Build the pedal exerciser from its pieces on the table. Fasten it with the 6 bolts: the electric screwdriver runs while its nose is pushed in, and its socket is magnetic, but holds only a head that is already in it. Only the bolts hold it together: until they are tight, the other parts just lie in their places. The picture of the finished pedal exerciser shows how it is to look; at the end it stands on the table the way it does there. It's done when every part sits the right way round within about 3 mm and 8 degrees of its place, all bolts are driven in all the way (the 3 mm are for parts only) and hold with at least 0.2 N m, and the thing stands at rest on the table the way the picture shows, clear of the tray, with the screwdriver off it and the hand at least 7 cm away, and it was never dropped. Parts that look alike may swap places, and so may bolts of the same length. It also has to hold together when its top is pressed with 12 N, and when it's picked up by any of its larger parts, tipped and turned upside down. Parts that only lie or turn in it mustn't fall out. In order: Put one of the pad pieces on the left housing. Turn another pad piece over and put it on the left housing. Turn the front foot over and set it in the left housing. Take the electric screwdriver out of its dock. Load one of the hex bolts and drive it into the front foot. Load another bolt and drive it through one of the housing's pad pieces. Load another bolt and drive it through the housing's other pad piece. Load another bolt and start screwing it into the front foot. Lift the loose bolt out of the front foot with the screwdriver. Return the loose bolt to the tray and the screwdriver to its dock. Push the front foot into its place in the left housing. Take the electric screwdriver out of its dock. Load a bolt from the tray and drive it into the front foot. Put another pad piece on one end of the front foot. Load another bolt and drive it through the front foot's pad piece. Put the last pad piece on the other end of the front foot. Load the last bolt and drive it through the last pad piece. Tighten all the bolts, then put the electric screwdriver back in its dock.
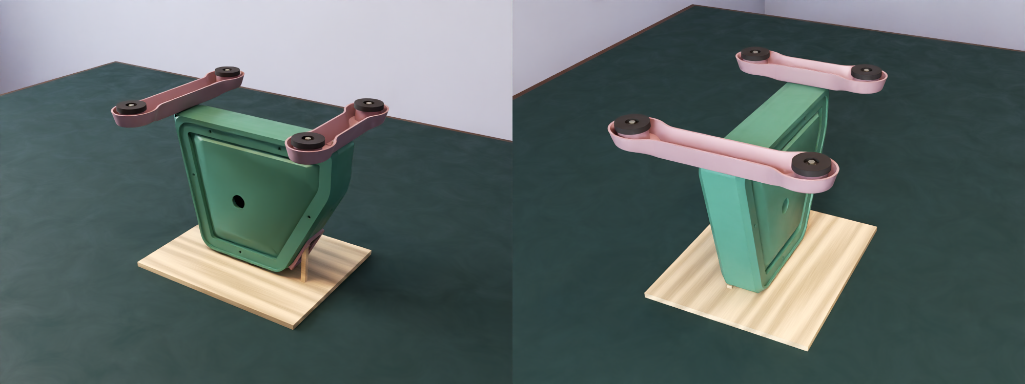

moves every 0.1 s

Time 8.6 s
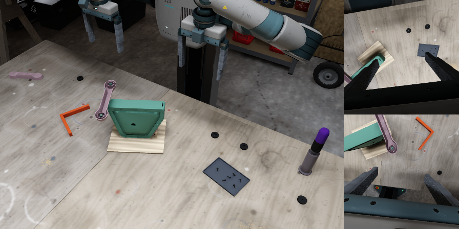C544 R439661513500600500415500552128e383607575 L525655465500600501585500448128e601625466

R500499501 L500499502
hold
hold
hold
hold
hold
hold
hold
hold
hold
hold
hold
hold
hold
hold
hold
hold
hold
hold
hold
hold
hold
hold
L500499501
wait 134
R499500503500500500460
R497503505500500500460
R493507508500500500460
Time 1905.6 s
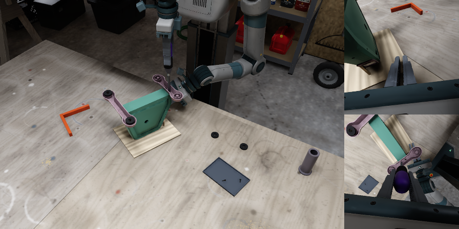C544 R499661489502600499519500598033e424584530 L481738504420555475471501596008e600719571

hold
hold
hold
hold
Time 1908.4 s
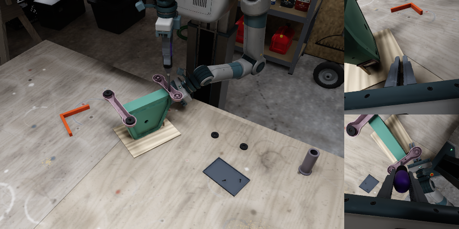C544 R499661489503600498518501598033e423584531 L481738504420555475471501596008e600719571

R494501504
R494503503
R495506501
R497508500
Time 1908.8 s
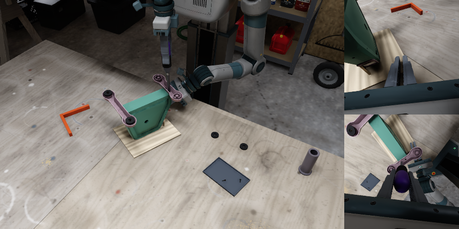C544 R498661490506600495518504598033e419585533 L481738504420555475471501596008e600719571

R497510499
R498511499
R497508499
hold
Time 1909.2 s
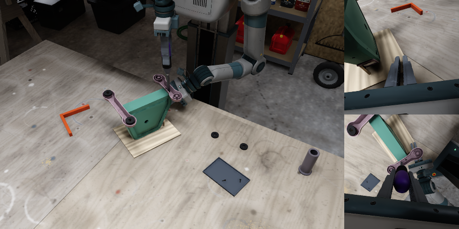C544 R498662490505600494517505598033e420585533 L481738504420555475471501596008e600719571

hold
hold
hold
R497504498502502500500
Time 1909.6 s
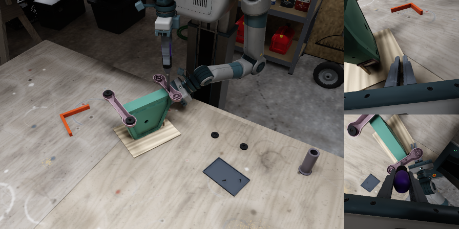C544 R498662490503600494518505598033e420585532 L481738504420555475470501596008e600719571

R498500497503501501500
R500497495505500502500
R502496494505500503500
R502497495505500503500
